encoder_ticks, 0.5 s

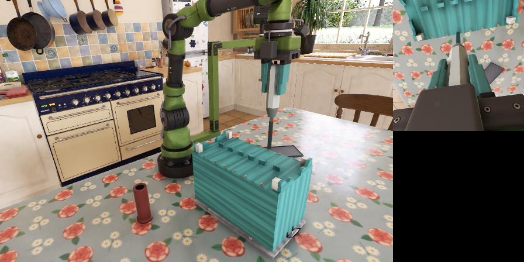R joints 7 7 24 78 -42 117 62, 356 90 360, 1 0 -100, -100 -9 -1, 32. Camera 718 -415 500, -75 53 -39, 59 80 -5
2127,2125,2320,2940,1568,3383,2751,32

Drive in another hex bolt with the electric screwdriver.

2128,2122,2319,2960,1584,3358,2763,0
